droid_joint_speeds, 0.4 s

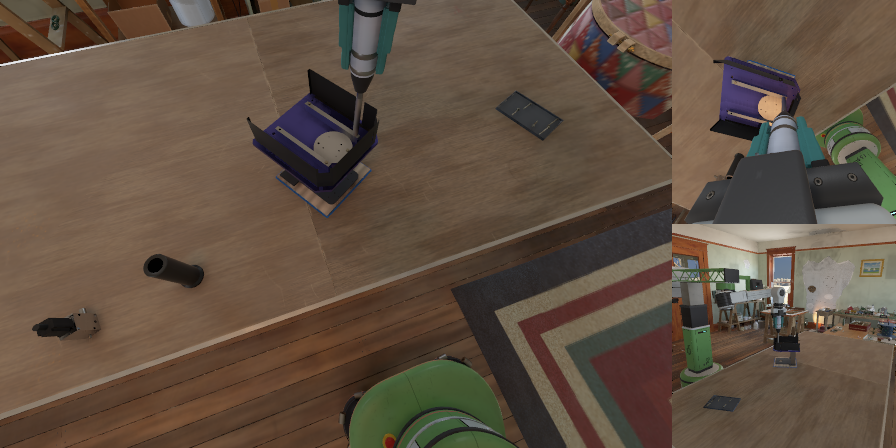R joints 50 98 -78 121 102 -96 104, 790 28 290, 0 1 -100, -52 -85 -1, 36. Torso joints 375. Base. Head -20 68. Camera 495 176 510, 34 -13 -93, -34 -94 0

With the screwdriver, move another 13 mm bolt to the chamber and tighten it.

[0.01, -0.01, 0.00, -0.01, -0.01, 0.00, -0.02, 0.99, 0.000, 0.000, 0.000, 0.000, 0.00, 0.00]
